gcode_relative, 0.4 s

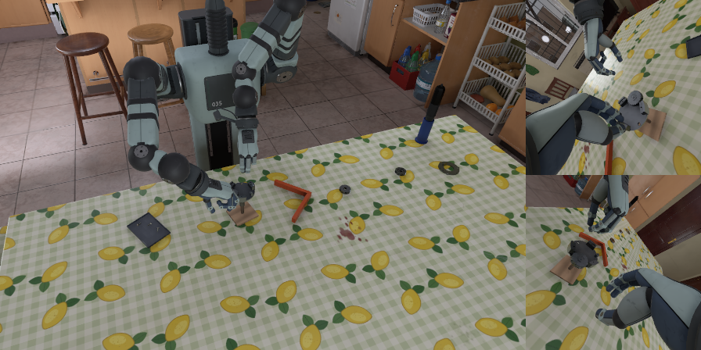R 549 -141 155, -1 0 -100, 3 100 0, 30, tips 12 18 105, 20 61 106, 5 61 105, -8 34 56. L 422 -33 159, 0 -1 -100, -98 22 0, 2, tips 14 -34 103, 20 -48 105, 6 -48 105, -8 -36 47. Base. Camera 1208 -268 882, -69 26 -68, 34 94 1

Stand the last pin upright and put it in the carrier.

T1 G91 G1 X0.0 Y0.0 Z0.0 A0.0 B0.0 C0.0 S30.0
T2 G91 G1 X1.8 Y-10.0 Z-15.7 A0.2 B0.2 C-3.0 S0.0
